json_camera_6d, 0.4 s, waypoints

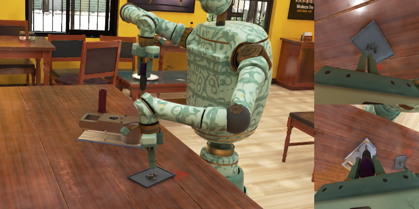R -55 -129 1708, -9 96 28, 81 23 -54, 35. L -15 205 1408, 8 96 28, 7 -28 96, 8. Base. Camera 1423, 8 -95 -29
{"right": {"position": [-0.055, -0.129, 1.708], "rotation": [0.585, -0.177, 0.792, 0.806, 0.233, -0.543], "gripper": 0.035}, "left": {"position": [-0.015, 0.205, 1.408], "rotation": [-0.994, 0.058, 0.090, 0.070, -0.284, 0.956], "gripper": 0.008}, "base": [0.000, 0.000, 0.000]}

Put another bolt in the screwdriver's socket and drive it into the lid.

{"right": {"position": [-0.055, -0.126, 1.709], "rotation": [0.585, -0.177, 0.792, 0.806, 0.233, -0.543], "gripper": 0.025}, "left": {"position": [-0.015, 0.205, 1.407], "rotation": [-0.994, 0.058, 0.089, 0.069, -0.285, 0.956], "gripper": 0.009}, "base": [0.000, 0.000, 0.000]}
